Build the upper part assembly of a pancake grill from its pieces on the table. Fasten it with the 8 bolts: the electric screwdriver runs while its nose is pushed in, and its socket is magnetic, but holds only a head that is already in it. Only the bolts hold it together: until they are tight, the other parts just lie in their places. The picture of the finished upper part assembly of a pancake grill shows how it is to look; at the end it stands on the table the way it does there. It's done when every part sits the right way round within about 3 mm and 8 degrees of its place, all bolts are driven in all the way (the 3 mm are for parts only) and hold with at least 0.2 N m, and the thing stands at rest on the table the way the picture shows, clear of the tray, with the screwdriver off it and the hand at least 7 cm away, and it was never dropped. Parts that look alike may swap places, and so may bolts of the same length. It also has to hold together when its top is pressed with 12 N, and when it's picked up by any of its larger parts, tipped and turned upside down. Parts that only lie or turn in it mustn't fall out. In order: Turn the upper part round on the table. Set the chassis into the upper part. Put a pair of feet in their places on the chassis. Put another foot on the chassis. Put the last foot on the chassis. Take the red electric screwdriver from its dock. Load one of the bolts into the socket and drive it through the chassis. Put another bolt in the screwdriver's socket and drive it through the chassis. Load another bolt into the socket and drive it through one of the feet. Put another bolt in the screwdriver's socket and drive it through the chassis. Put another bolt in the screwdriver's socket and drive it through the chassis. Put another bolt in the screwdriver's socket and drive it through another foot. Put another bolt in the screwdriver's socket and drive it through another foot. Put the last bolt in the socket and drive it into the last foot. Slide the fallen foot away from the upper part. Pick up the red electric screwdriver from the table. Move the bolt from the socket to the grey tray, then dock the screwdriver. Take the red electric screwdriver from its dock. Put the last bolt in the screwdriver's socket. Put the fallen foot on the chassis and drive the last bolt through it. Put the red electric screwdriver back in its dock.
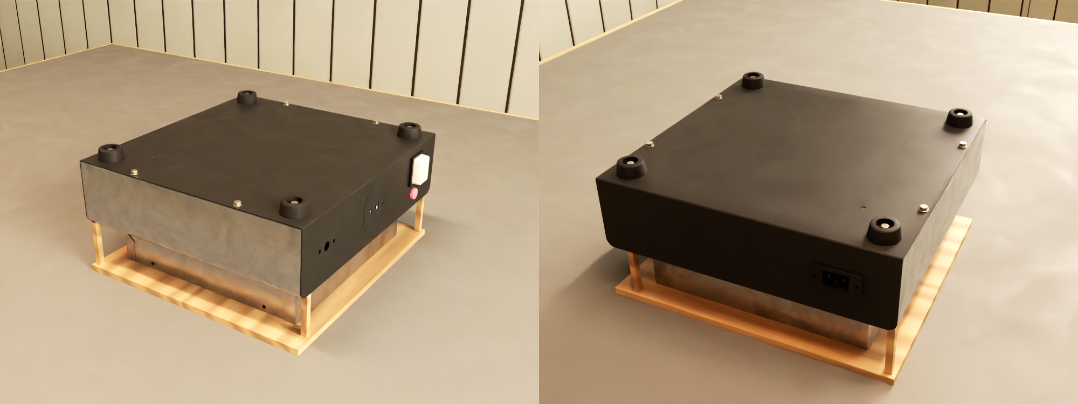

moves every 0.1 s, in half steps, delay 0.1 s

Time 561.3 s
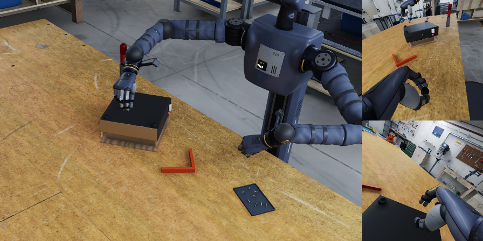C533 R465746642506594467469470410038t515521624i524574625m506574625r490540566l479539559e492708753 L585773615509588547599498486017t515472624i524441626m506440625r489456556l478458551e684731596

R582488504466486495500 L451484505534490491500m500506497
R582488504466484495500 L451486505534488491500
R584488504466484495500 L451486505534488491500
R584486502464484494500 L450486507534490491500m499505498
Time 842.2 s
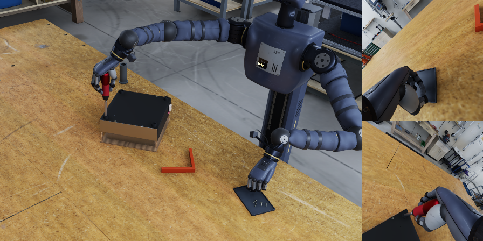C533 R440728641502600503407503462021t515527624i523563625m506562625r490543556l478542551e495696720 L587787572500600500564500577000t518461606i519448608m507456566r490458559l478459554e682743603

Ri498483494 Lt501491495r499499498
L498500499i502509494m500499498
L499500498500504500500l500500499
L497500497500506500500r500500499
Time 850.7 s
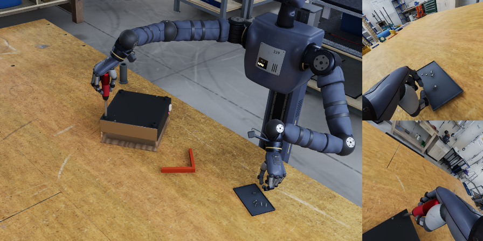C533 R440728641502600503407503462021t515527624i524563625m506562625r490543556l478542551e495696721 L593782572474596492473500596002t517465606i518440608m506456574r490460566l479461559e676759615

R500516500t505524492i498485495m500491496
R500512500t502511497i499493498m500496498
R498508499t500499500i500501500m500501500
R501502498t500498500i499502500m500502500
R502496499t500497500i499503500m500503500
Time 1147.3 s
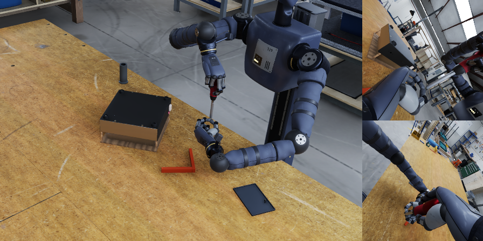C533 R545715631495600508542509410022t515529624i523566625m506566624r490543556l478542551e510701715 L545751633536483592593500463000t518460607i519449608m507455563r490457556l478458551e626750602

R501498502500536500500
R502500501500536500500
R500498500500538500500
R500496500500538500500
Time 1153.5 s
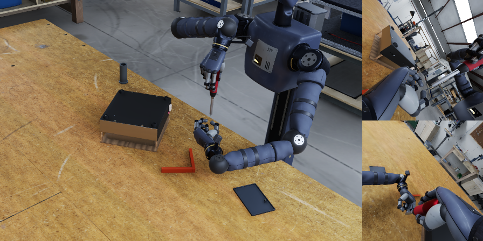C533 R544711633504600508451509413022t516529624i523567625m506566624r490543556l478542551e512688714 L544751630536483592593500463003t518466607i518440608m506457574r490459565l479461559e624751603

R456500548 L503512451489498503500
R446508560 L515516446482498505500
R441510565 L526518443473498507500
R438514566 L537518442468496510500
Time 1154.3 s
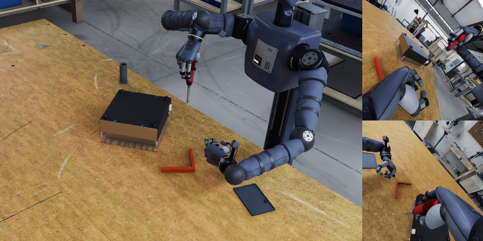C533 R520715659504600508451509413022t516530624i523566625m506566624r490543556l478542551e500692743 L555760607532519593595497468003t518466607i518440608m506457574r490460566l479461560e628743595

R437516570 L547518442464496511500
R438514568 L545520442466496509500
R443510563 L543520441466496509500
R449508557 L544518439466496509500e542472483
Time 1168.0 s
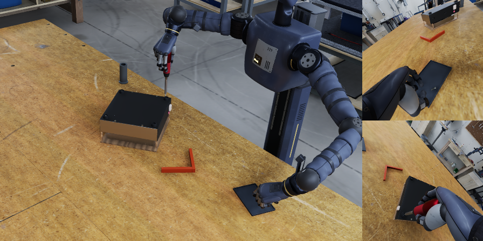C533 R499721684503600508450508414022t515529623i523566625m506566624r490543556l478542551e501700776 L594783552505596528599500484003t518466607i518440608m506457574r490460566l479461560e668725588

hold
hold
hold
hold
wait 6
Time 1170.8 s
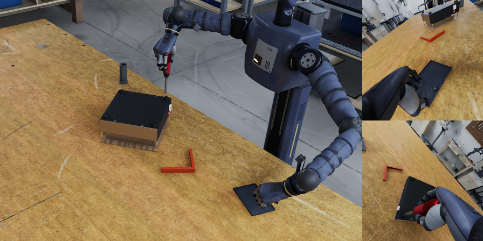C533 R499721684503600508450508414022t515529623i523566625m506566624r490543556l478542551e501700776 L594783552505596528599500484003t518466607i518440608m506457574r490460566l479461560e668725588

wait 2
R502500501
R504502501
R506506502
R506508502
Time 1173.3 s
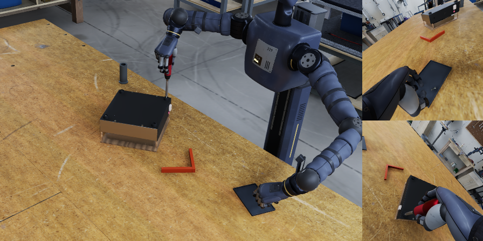C533 R500723684503600508450508414022t515529623i523566625m506566624r490543556l478542551e502702777 L594783552505596528599500484003t518466607i518440608m506457574r490460566l479461560e668725588

hold
R500502500t502518494
R500504500
hold
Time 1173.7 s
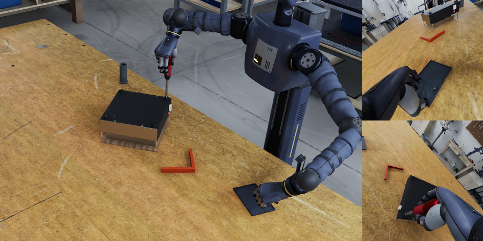C533 R500724684503600508450508414022t515529623i523566625m506566624r490543556l478542551e502702777 L594783552505596528599500484003t518466607i518440608m506457574r490460566l479461560e668725588

hold
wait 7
R500498500
R498500499
hold
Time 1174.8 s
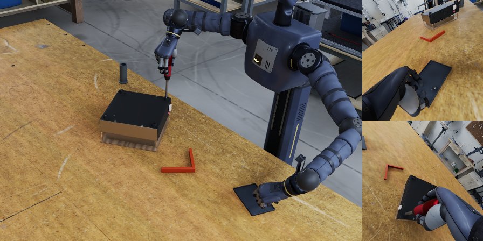C533 R500724684503600508450508414022t515529623i524566625m506566624r490543556l478542551e502702777 L594783552505596528599500484003t518466607i518440608m506457574r490460566l479461560e668725588

R500502500
R502502501
R502504501
hold
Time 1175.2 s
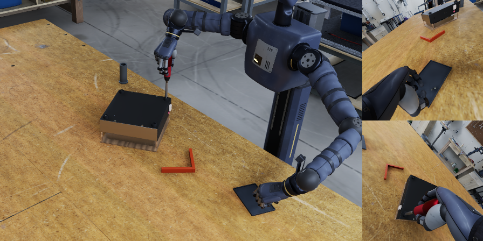C533 R500725684503600508450508414022t515529623i524566625m506566624r490543556l478542551e502702777 L594783552505596528599500484003t518466607i518440608m506457574r490460566l479461560e668725588

R502502501
hold
R500502500
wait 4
R498502499
R497502497
R499500496m500493498
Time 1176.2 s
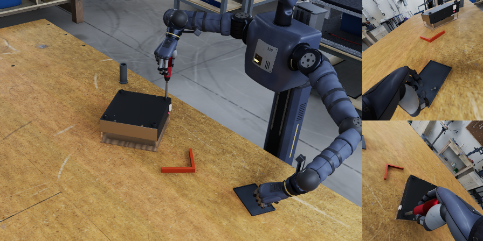C533 R500725684503600508450508414022t515529623i524566625m506566624r490543556l478542551e502703777 L594783552505596528599500484003t518466607i518440608m506457574r490460566l479461560e668725588

R508502502
R509502507
R496500507
R489500501
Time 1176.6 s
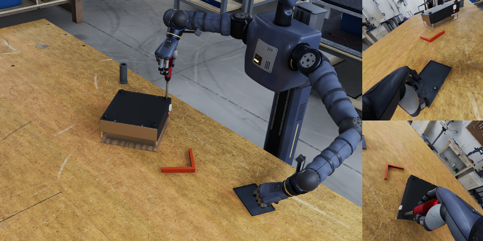C533 R500725684503600508450508414022t515529623i524566625m506566624r490543556l478542551e502703777 L594783552505596528599500484003t518466607i518440608m506457574r490460566l479461560e668725588

R499502496
R506504493
R502504499
R497502503i499492498
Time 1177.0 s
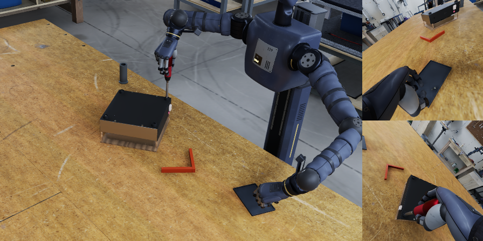C533 R500725683503600508450508414022t516529623i524566624m506566624r490543556l478542551e502703776 L594782552505596528599500484003t518466607i518440608m506457574r490460566l479461560e668725588

hold
hold
hold
hold
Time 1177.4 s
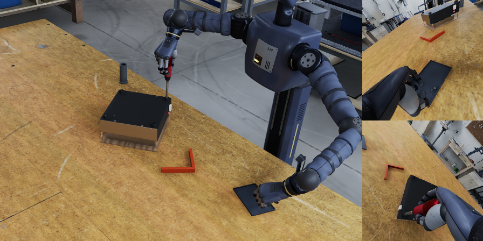C533 R500725684503600508450508414022t516529623i524566625m506566624r490543556l478542551e502703777 L594782552505596528599500484003t518466607i518440608m506457574r490460566l479461560e668725588

hold
hold
Rm500493497
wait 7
R498504501
R492502500
R490502499
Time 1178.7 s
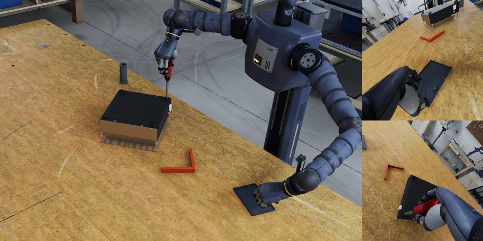C533 R500725684503600508450508414022t516529623i524566625m506566624r490543556l478542551e502703777 L594782552505596528599500484003t518466607i518440608m506457574r490460566l479461560e668725588

R499502498
R509500498
R505498504
R494498507
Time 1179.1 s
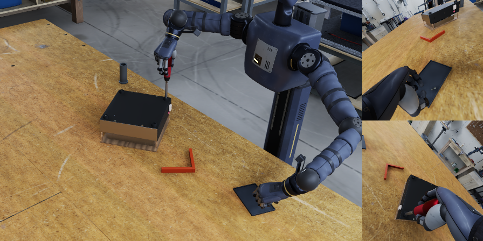C533 R500726684503600508450508414022t515529623i524566625m506566624r490543556l478542551e502703776 L594783552505596528599500484003t518466607i518440608m506457574r490460566l479461560e668725588

R494500498
R501500488
R504500493
R501500502
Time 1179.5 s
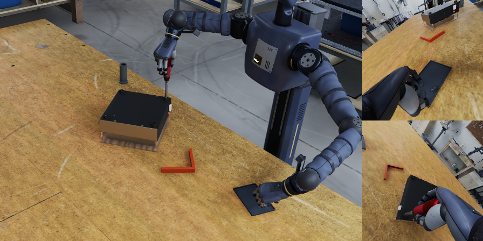C533 R499726683503600508450509414022t515529623i524566625m506566624r490543556l478542551e502703776 L594782552505596528599500484003t518466607i518440608m506457574r490460566l479461560e668725588

hold
hold
hold
hold
hold
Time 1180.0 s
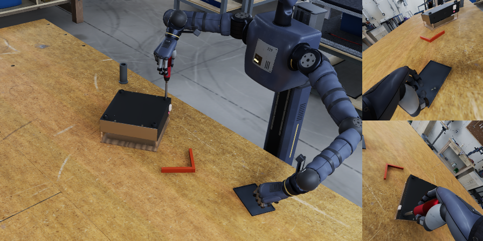C533 R499726684503600508450508414022t516529623i524566625m506566624r490543556l478542551e502703776 L594782552505596528599500484003t518466607i518440608m506457574r490460566l479461560e668725588

hold
R499500502
hold
R500502500
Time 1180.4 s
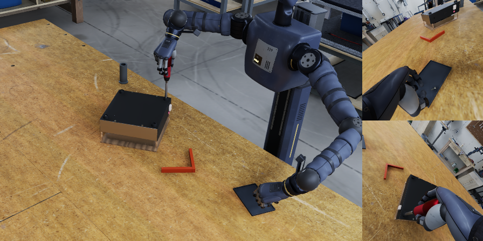C533 R499726684503600508450508414022t516529623i524566625m506566624r490543556l478542551e502703777 L594782552505596528599500484003t518466607i518440608m506457574r490460566l479461560e668725588

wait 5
R504502499
R507502498
R504502501
R493502509
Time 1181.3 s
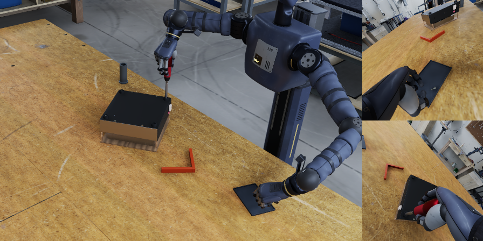C533 R500726684503600508450508414022t515529623i524566625m506566624r490543556l478542551e502703776 L594782552505596528599500484003t518466607i518440608m506457574r490460566l479461560e668725588

R493502504
R498502493
R504500493
R505500505
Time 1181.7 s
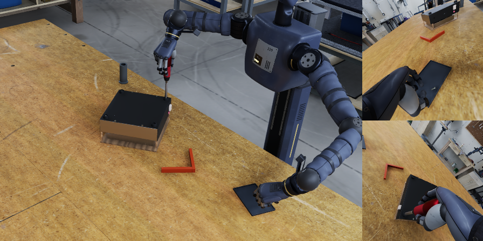C533 R499726684503600508450508414022t516529623i524566625m506566624r489543556l478542551e502703777 L594782552505596528599500484003t518466607i518440608m506457574r490460566l479461560e668725588

hold
R499500502
R497500497
hold
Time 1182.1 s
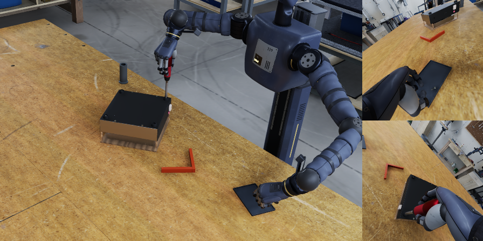C533 R499726684503600507450508414022t516529623i524566625m506566624r489543556l478542551e502703777 L594782552505596528599500484003t518466607i518440608m506457574r490460566l479461560e668725588

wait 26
Rt502519494
hold
hold
hold
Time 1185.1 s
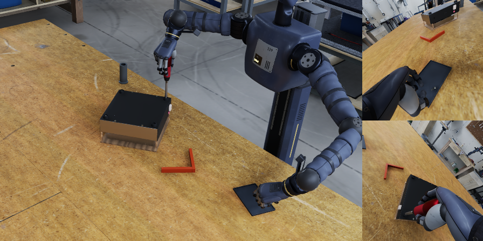C533 R499726684503600508450508414022t516529623i524566625m506566624r489543556l478542551e502703777 L594782552505596528599500484003t518466607i518440608m506457574r490460566l479461560e668725588

R502500499
R507500498
hold
R499500504
R492500506
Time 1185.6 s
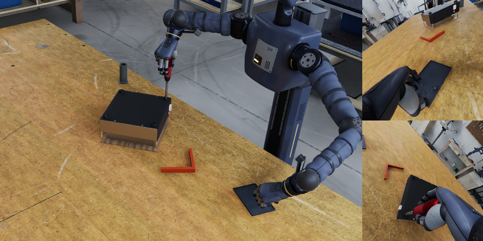C533 R500726684503600508450508414022t515529623i524566625m506566624r489543556l478542551e502703776 L594783552505596528599500484003t518466607i518440608m506457574r490460566l479461560e668725588

R497500497
R502500492
R504502501
R503502511
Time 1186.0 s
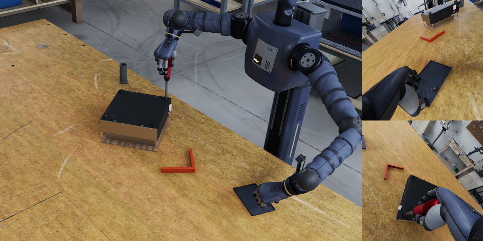C533 R499726683503600508450508414022t516529623i524566625m506566624r489543556l478542551e502703776 L594782552505596528599500484003t518466607i518440608m506457574r490460566l479461560e668725588

R500502506
R497502497t502518494i498491497
hold
hold
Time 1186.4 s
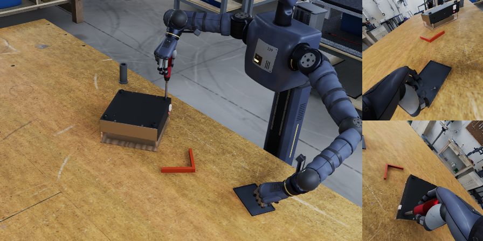C533 R499726684503600507450508414022t516529623i524566625m506566624r489543556l478542551e502703777 L594782552505596528599500484003t518466607i518440608m506457574r490460566l479461560e668725588

hold
Ri499491498m500493498
hold
hold
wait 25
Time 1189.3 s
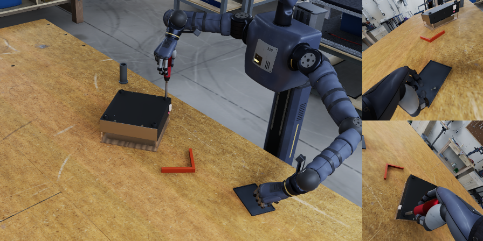C533 R499726684503600508450508414022t516529623i524566625m506566624r489543556l478542551e502703777 L594782552505596528599500484003t518466607i518440608m506457574r490460566l479461560e668725588

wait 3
R500504500t502525491i498488496m500490496
R500508500t503532486i498484494m500486494
R500510500
R500510500t504534485i497482495m499484494
R500510500i497483495
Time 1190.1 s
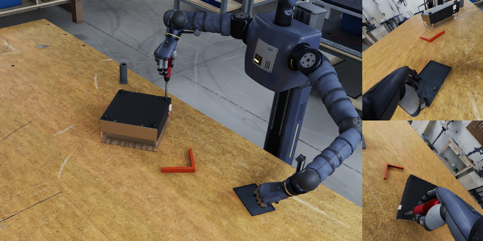C533 R499726684503600508450508414021t515530623i524565624m507566624r489543556l478542551e502704777 L594782552505596528599500484003t518466607i518440608m506457574r490460566l479461560e668725588

hold
Rt504535485
hold
hold
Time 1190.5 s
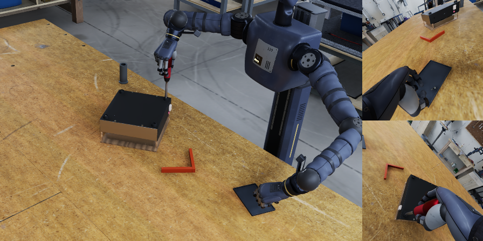C533 R499726684503600507450508414021t515529624i523565625m506566624r489543556l478542551e502704777 L594782552504596528599500484003t518466607i518440608m506457574r490460566l479461560e668725588

hold
hold
hold
hold
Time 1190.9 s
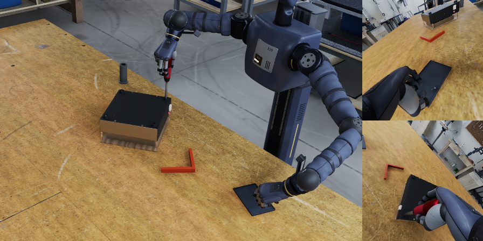C533 R499727684503600507450508414021t515530624i523565625m506566624r489543556l478542551e502704777 L594782552505596528599500484003t518466607i518440608m506457574r490460566l479461560e668725588

Re500526492
hold
hold
R499508502
